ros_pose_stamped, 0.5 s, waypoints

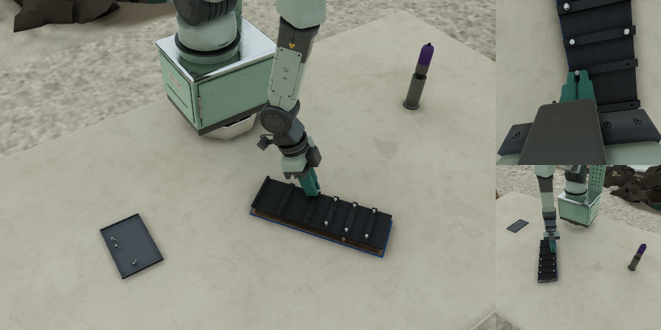R 392 18 49, 33 23 -92, 57 -82 0, 6. Camera 944 -500 898, -59 36 -72, 53 85 -1
pose: {position: {x: 0.3923, y: 0.0184, z: 0.0489}, orientation: {x: -0.933, y: -0.294, z: -0.196, w: 0.060}}
gripper: {position: 0.0060}

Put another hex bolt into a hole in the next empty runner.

pose: {position: {x: 0.3926, y: 0.0188, z: 0.0439}, orientation: {x: -0.934, y: -0.294, z: -0.196, w: 0.060}}
gripper: {position: 0.0000}
